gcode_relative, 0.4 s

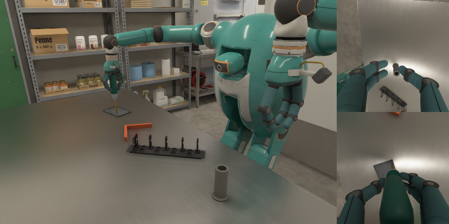R 482 -488 919, 2 -2 -100, 100 3 2, 26, tips 0 -22 144, 12 22 146, -12 21 146. L 425 433 1041, 0 0 -100, 100 0 0, 22, tips 0 20 145, 12 -19 147, -12 -18 146. Base. Camera 883 732 1259, -48 -80 -36, -85 52 -2

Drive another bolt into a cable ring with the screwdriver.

T1 G91 G1 X-0.9 Y8.8 Z-5.0 A0.5 B0.2 C0.0 S11.2
T2 G91 G1 X0.0 Y0.0 Z0.0 A0.0 B0.0 C0.0 S22.0
